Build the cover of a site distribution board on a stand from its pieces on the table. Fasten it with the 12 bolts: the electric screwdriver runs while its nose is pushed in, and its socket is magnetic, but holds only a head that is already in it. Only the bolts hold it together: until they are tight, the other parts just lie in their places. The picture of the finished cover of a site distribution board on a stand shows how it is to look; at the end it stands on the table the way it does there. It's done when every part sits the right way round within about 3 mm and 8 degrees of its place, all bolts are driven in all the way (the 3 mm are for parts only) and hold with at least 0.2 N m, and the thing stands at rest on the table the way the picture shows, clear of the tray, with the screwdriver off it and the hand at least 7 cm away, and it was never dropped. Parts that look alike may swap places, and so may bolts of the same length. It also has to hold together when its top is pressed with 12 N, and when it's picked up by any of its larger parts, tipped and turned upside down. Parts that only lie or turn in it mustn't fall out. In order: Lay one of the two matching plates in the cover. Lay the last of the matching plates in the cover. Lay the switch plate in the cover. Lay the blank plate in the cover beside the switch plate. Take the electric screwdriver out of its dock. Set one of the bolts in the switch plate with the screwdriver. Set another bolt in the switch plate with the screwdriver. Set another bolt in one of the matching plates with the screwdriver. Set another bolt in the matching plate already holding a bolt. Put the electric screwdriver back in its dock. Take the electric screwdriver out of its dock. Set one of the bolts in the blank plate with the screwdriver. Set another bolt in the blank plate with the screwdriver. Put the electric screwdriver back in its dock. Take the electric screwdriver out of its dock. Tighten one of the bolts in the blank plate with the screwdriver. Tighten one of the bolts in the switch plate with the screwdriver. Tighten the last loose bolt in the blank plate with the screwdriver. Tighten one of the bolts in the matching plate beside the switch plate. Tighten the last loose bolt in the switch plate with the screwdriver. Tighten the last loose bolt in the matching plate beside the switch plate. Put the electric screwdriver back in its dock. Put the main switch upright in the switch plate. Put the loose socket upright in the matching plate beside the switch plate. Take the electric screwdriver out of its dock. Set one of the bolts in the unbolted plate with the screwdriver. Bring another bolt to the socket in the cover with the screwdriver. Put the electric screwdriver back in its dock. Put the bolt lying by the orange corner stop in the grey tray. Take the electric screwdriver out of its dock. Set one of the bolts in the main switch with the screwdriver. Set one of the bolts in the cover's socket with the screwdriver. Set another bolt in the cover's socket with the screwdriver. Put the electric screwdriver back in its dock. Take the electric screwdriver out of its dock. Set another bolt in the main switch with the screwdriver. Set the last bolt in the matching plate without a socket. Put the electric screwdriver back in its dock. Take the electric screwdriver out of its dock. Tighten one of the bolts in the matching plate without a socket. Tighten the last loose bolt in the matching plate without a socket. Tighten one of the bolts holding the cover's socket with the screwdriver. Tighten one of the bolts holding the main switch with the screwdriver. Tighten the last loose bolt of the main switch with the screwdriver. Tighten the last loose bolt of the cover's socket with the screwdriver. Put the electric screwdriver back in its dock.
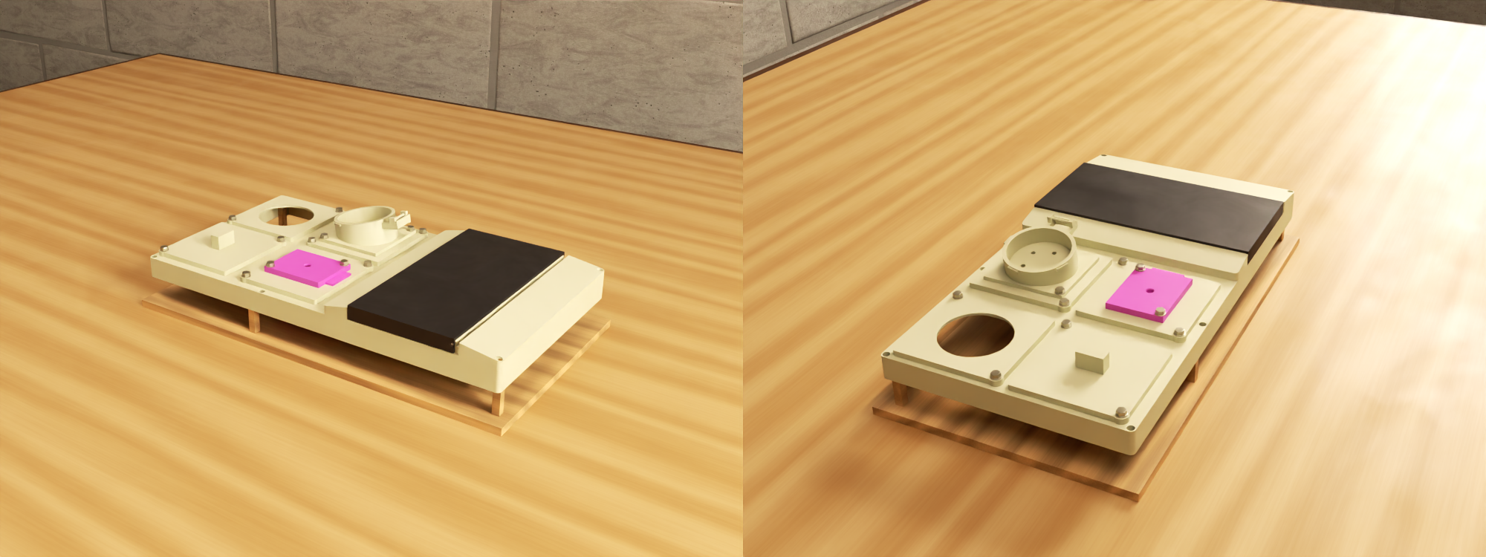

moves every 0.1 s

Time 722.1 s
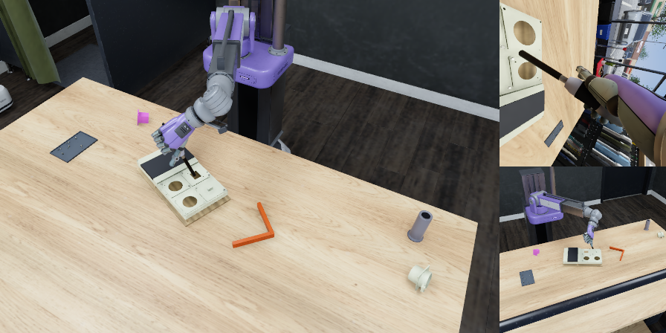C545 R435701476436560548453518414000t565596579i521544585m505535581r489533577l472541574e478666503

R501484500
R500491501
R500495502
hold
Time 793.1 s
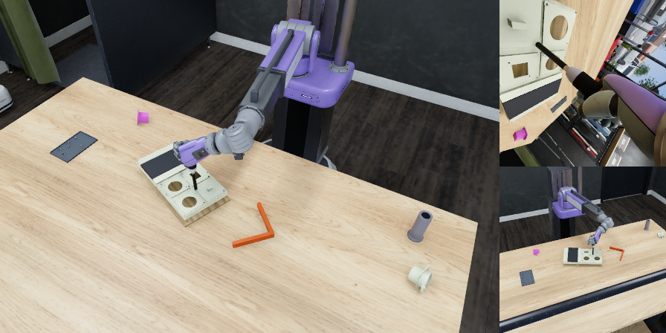C545 R446709477441529575433534434000t536566602i519531574m506529574r492526570l482529564e501682482

R500498500l503501497
hold
hold
Rt499504498
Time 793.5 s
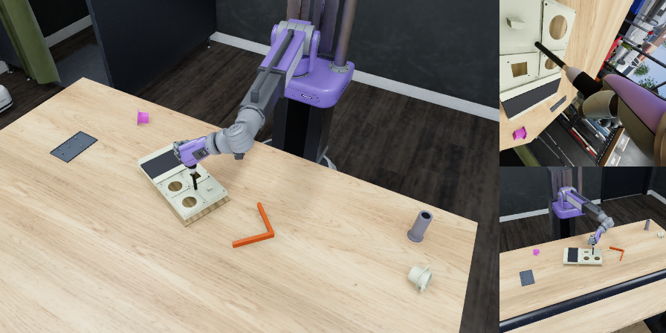C545 R446708476440529575433534434000t536566602i519531574m506529574r492526570l482529564e501682482

Ri501500483m499501500
hold
hold
R500501500
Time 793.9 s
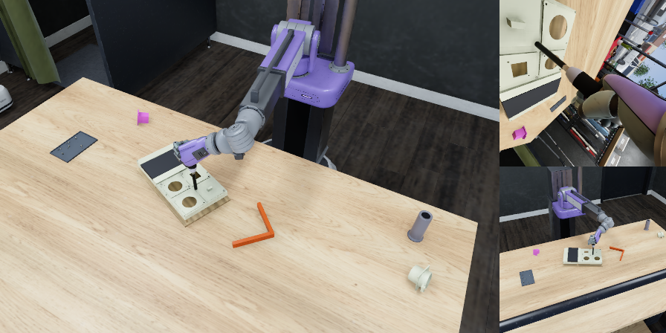C545 R446708476440528575433534434000t536565602i519531574m505530574r492526570l482529564e501682482

R500500500m500499500
R499499501500500500500t498504498
R494500503498500496500l503500498
R488503505497500492500
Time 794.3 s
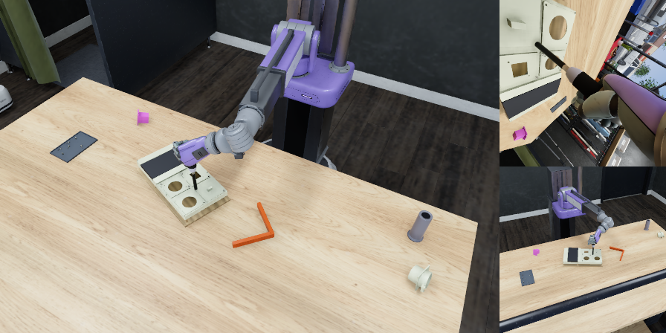C545 R446708477441531575434536434000t536565602i519531574m505529574r492526570l482529564e500681482

R483505507496500488500
R481507507495500486500
R481509508494501485500
R482509507494501485500
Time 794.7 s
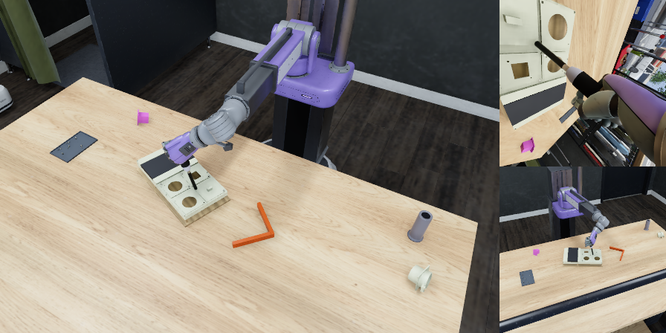C545 R439712479449546572442543431000t536565602i519531574m505529574r492526570l482529564e488676486

R485509506495500487500
R489507504496500491500i501501484
R494503502498500495500l503501498
R498500501
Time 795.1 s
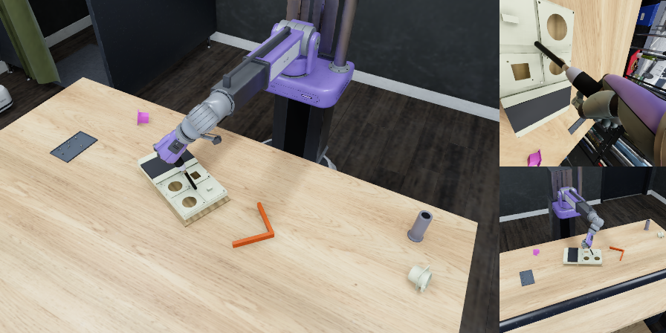C545 R434715481457557570449548429000t536565602i519531574m505529574r492526570l482529564e479673489

R500498501
R500496501
Rl503501497
hold
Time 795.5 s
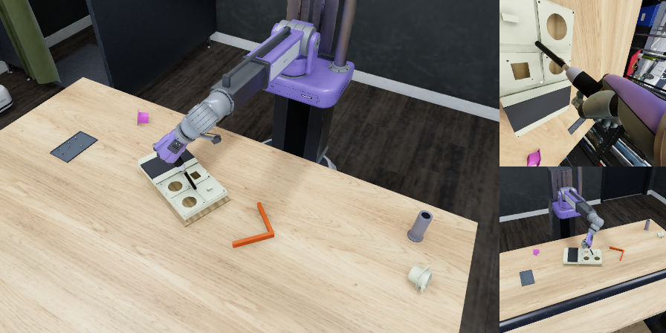C545 R434715481456557570449548429000t536565602i519532574m505529574r492526570l482529565e479673489

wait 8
Ri501500483
hold
hold
hold
hold
Rl503502497
Rt497503497
hold
hold
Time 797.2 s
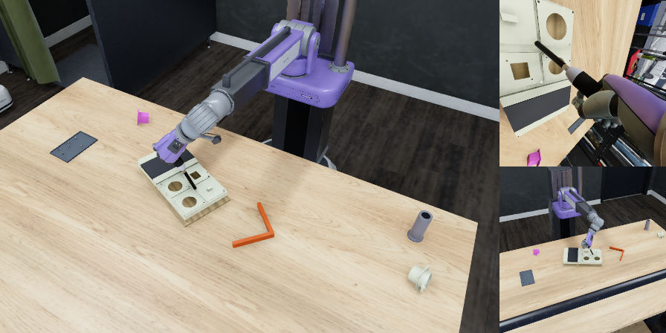C545 R434715481456557570449548429000t536565601i519531574m505529574r492526570l482529564e479673488

hold
Rt498503499
Rl503501497
hold
Rt498503499l503500497
hold
Rt498503499i500501483
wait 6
Rt499503498i501500483
hold
hold
hold
R500496501
R500493501
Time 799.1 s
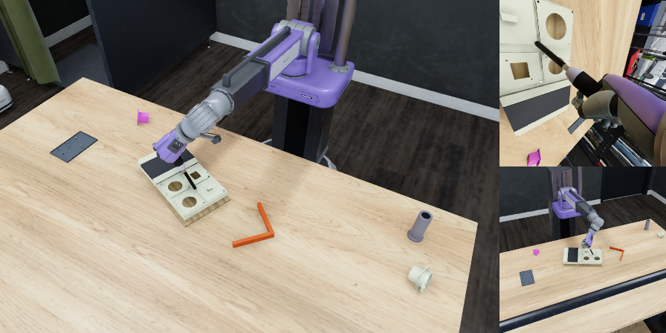C545 R434714481456557570449548429000t536565601i519531574m505529574r492526570l482529564e479673488

R500490499500498501500
R499488497501495502500
R498488494502491504500
R497489491503488506500
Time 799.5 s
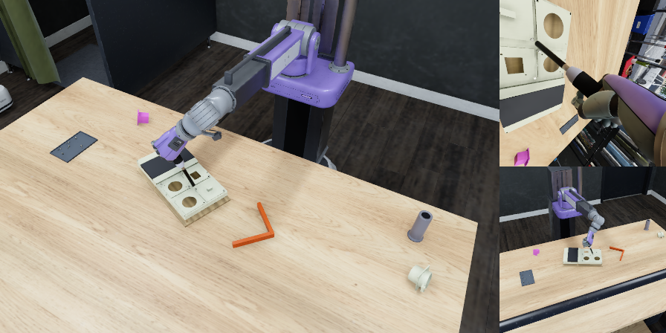C545 R433710478447553567453548426000t536565601i519531574m505529574r492526570l482529564e481671488

R497491490503486507500
R496492490503485508500
R495493491503486507500
R496496492503488506500
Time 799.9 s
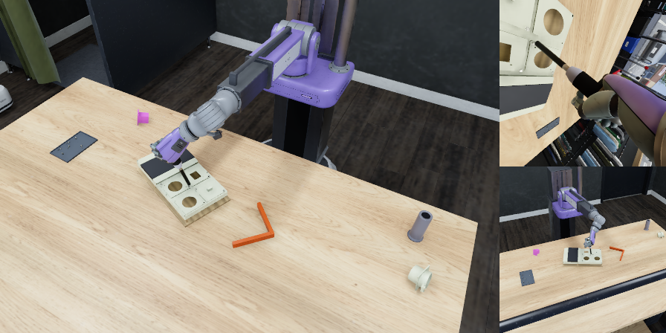C545 R430707473430543557464547420000t536565601i519531574m505529574r492526570l482529564e484672489

R498499495502492504500
R499501498501495502500
R500500500500498501500t498504499
Rl503501498
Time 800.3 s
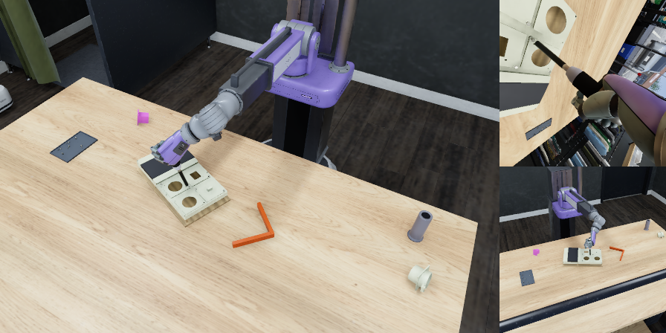C545 R430707472425539553467548418000t536565602i519531574m505529574r492526570l482529564e485674490

hold
hold
Rt498504497
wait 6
Rl503500497
R500500502
R500501502
R501501502t498503499
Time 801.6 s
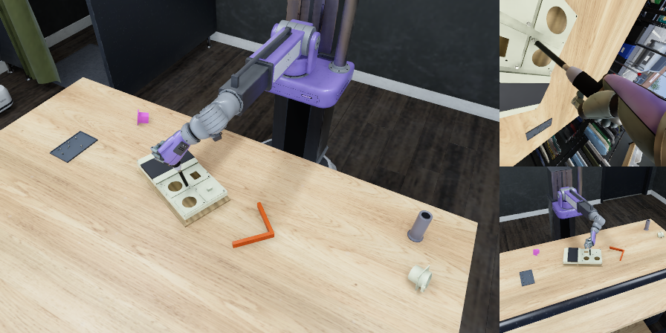C545 R430708472425539553467548418000t536566601i519531574m505529574r492526570l482529564e486675490

R501501501
R501501501
R500501501
R500500502t498503498
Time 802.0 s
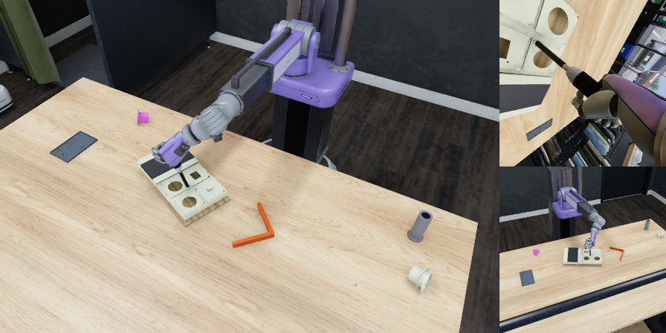C545 R430709472425539553467548418000t536565602i519531574m505529574r492526570l482529564e486676490

R500500502
hold
Rl503501497
hold
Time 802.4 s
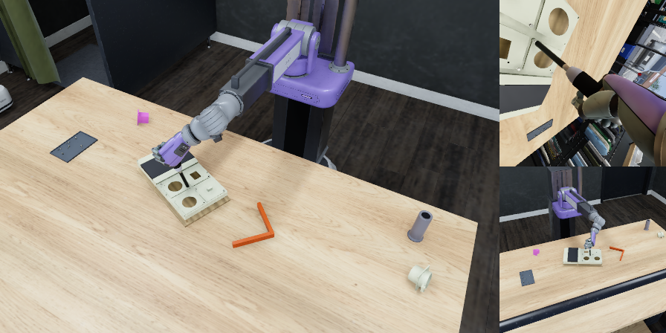C545 R430709472425539553467548418000t536565602i519531574m505529574r492526570l482529564e486676491

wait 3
R500500502
R501500502
R502500502
R502500502
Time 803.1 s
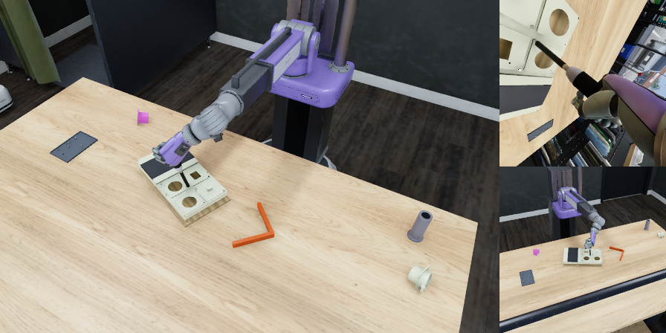C545 R431709472425540553467547418000t536565602i519531574m505529574r492526570l482529564e486676491

R502500502
R502500502
R502500502
hold
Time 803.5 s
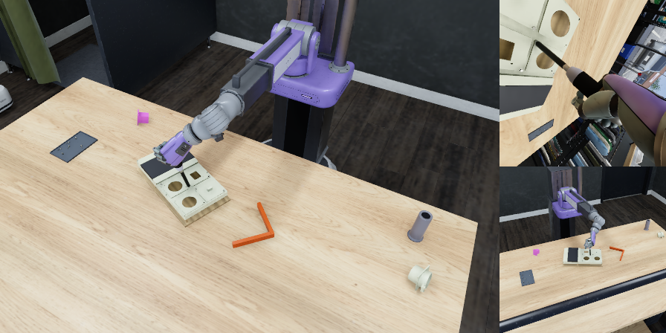C545 R431709473425540553467547418000t536565602i519531574m505529574r492526570l482529564e487676491

hold
R501500501
Rl503502498
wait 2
R499500501
R500499501500499501500
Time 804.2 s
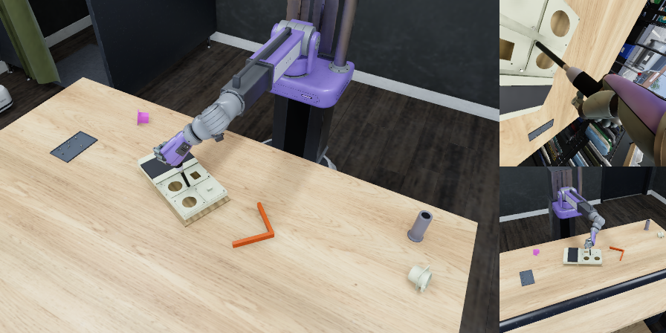C545 R431709473425540553467547418000t536565602i519531574m505529574r492526570l482530565e487676491

R506497503498499506500l503501497
R513495506496500511500
R517494508495500513500l503500497
R515496507496500513500
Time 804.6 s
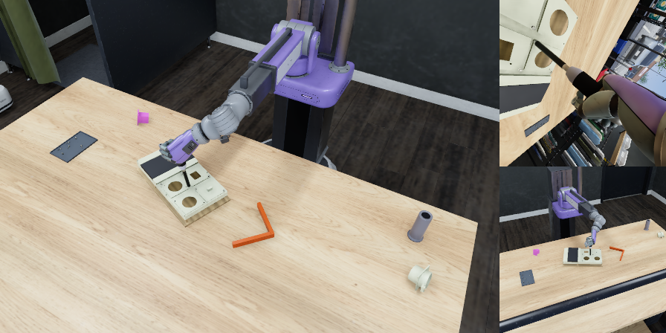C545 R435708474420533551462538416000t536565602i519531574m505529574r492526570l482529565e494679495

R509499505498500508500
R503501502
R499502501500500501500
R499503501
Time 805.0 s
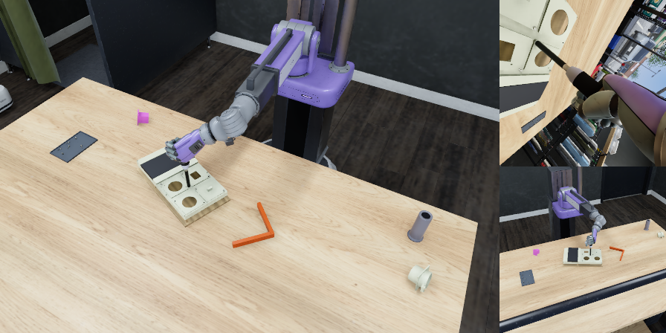C545 R437707475418529550459534415000t536565602i519531574m505529574r492526570l482529565e498682497

hold
hold
hold
hold
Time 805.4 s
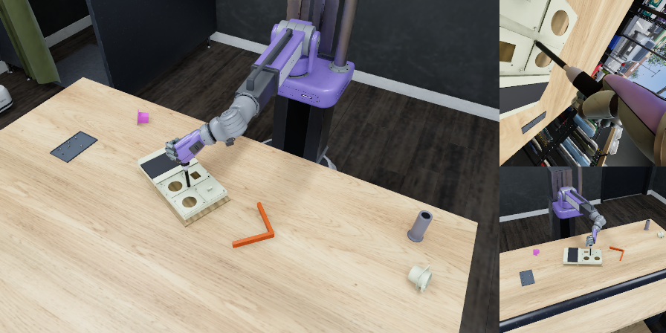C545 R437708475418529550460534415000t536565602i519531574m505529574r492526570l482529565e497682497

hold
hold
hold
hold
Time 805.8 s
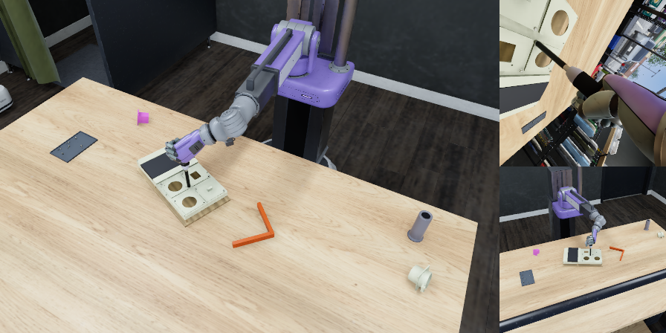C545 R437708475418529550460534415000t536565602i519531574m505529574r492526570l482529565e497682497

hold
R499502501
R499503501
R499504501
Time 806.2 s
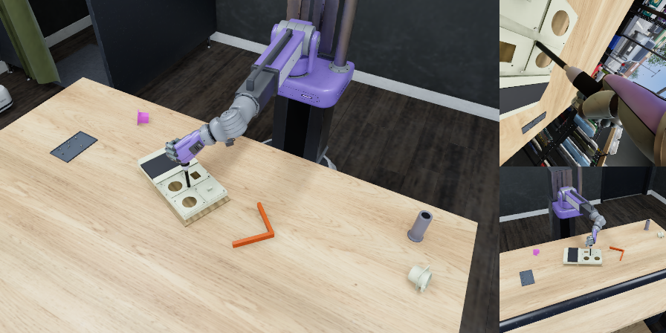C545 R437708475418529550460534415000t536565602i519531574m505529574r492526570l482529565e497682497

hold
hold
hold
hold
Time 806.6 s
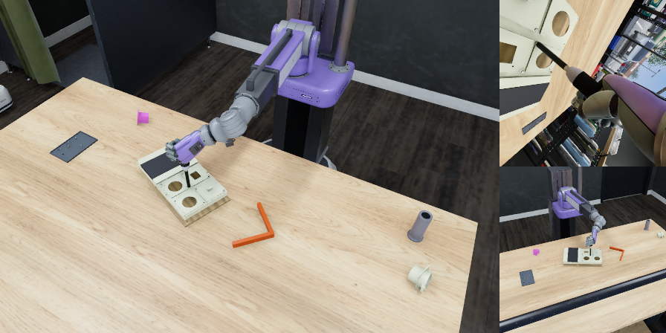C545 R437709475418529550460534415000t536565602i519531574m505529574r492526570l482529564e497683497

R499502501
hold
hold
R499502501
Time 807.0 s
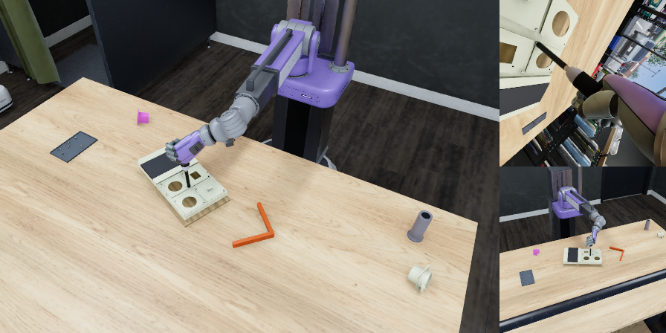C545 R437709475418529550460534415000t536565602i519531574m505529574r492526570l482529564e497683497

hold
hold
hold
Ri500501484
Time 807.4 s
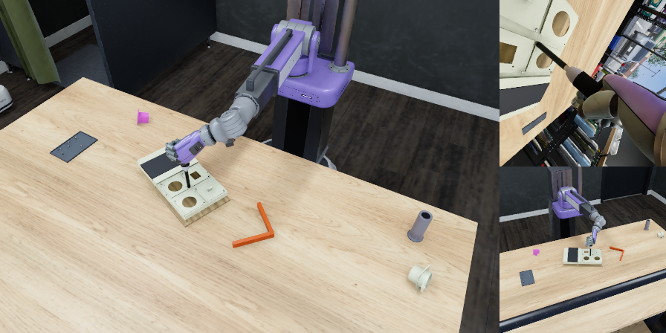C545 R437709475418529550460534415000t536565602i519531574m505529574r492526570l482529564e497683497

hold
hold
hold
hold
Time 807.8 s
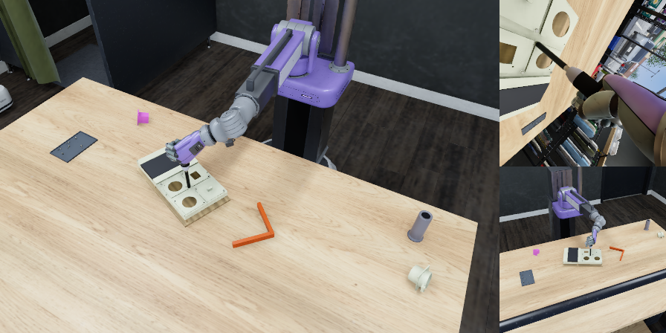C545 R437709475418529550460534415000t536565602i519532574m505529574r492526570l482529565e497683497

hold
hold
R499500501i501500484
R500498500
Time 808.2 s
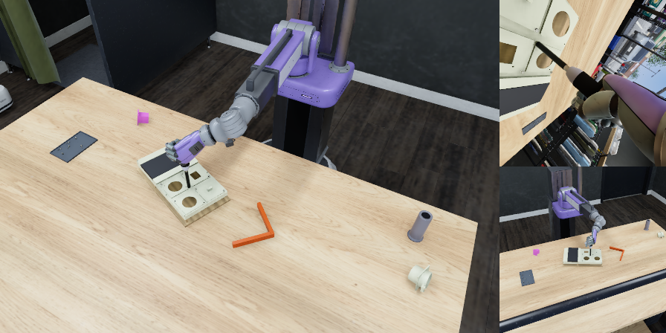C545 R437709475418529550460534415000t536565602i519532574m505529574r492526570l482529565e497683497

R500498500
hold
Ri501500483
hold
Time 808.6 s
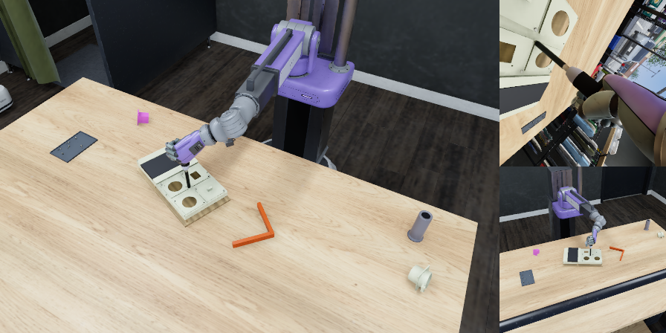C545 R438708475418529550460534415000t536565602i519532574m505529574r492526570l482529565e498682497

Rt498504497
hold
R500500501
hold
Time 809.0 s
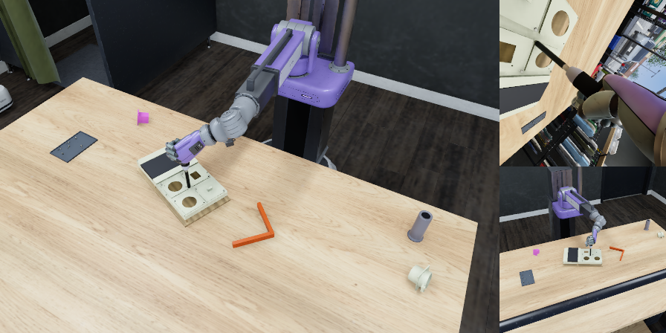C545 R438708475418529550460534415000t536565601i519531574m505529574r492526570l482529565e498682497

hold
R499500502499500500500i502500483
R496501507495500498500
R493504512491500495500t499503499
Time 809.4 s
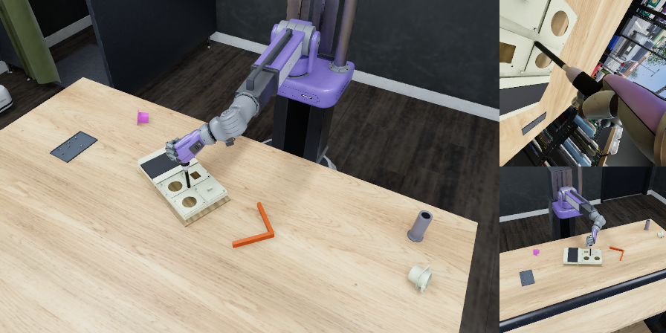C545 R437708476419531549460532414000t536566601i519531574m505529574r492526570l482529564e497682499

R491506516488500493500l503500497
R491507517487500492500
R490508518486500491500
R490509517486500492500i501500483
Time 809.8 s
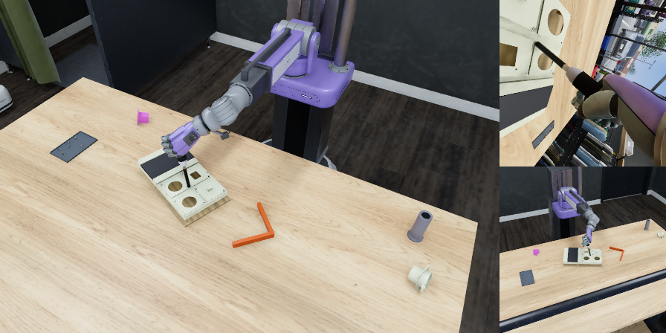C545 R434712482423549542463520409000t537565602i520531574m505529574r492526570l482529564e492681510

R492509514488500493500
R495506510492500495500l503501497
R498503505496500498500
R499499502t498504498
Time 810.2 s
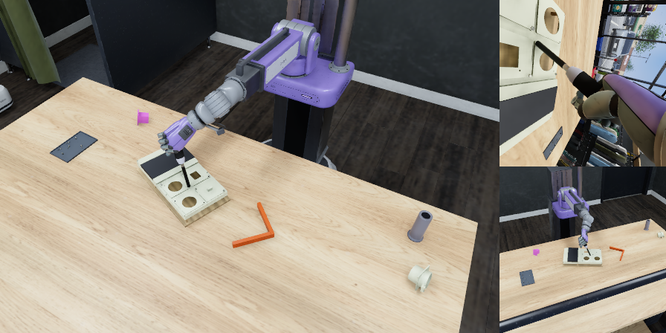C545 R431715486427559535464511407000t537565602i519531574m505529574r492526570l482529564e488681517

Ri500501484
R500497501
hold
hold
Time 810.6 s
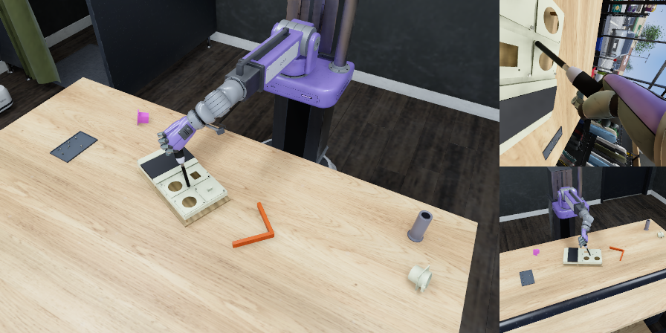C545 R431715486427558535464511407000t536565602i519532574m505529574r492526570l482529564e488681517

hold
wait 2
R500497501
R500494501
R499492501501502499500
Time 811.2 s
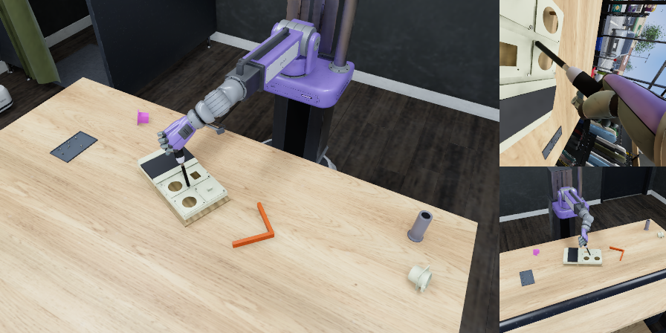C545 R431714486427558535464511407000t536565602i519532574m505529574r492526570l482529564e488680517

R498490502503504498500
R498489504505507498500
R497490506507510498500i501500483
R496493507510512498500
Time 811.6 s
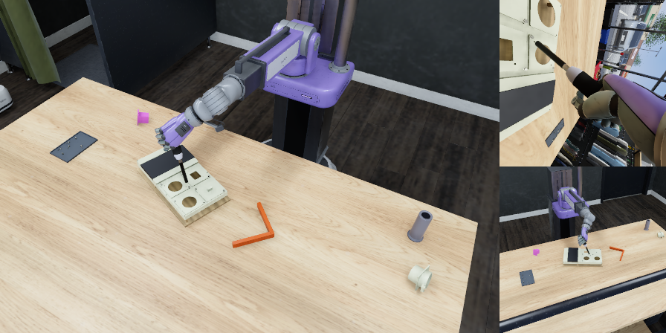C545 R430710488432557546456519412000t536565602i519531574m505529574r492526570l482529564e487676512

R496495508511512497500
R497495508511513497500l503502497
R496494508510513497500
R496494507510513497500t497503499
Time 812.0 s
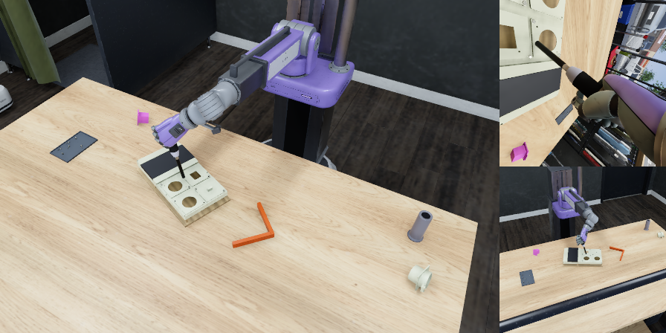C545 R429708492444550566442534426000t536565602i519531574m505529574r492526570l482529564e483674502

R495494508511513497500
R496496507510511497500l503501497
R496499507508510498500
R497501505505507499500
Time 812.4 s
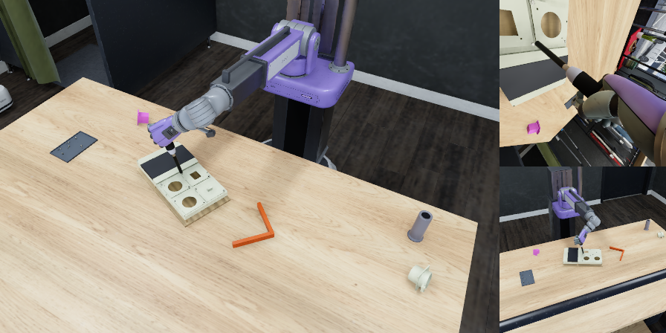C545 R428707495458541581433545442000t536565602i519531574m505529574r492526570l482530564e478673494

R498501503503504499500l503500497
R499500502
hold
hold
Ri500501483
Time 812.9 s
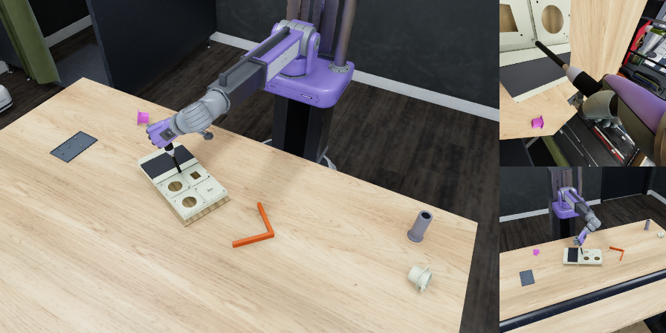C545 R427708496461539584431548446000t536565602i519532574m505529574r492526570l482529564e476674492

Rt498503498
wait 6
R500499501
R501500501i501500483
R501501502
R500501501
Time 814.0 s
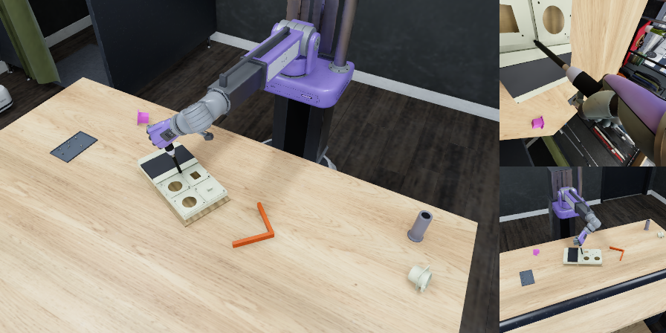C545 R428708496461539584431548446000t536565602i519531574m505529574r492526570l482529564e477675492

hold
R500500501
hold
R500500501t499503498
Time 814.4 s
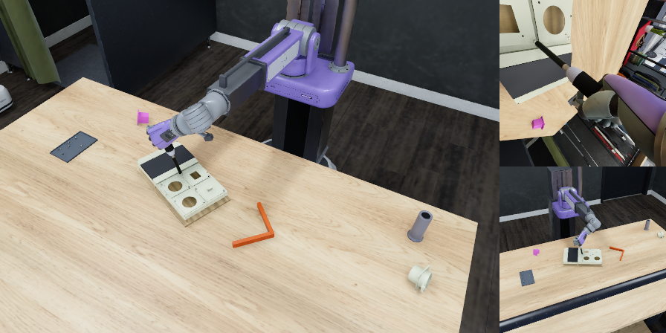C545 R427709496461539584431548446000t536565602i519531574m505529574r492526570l482529564e476675492

R500500501
R500500502
hold
R500499501
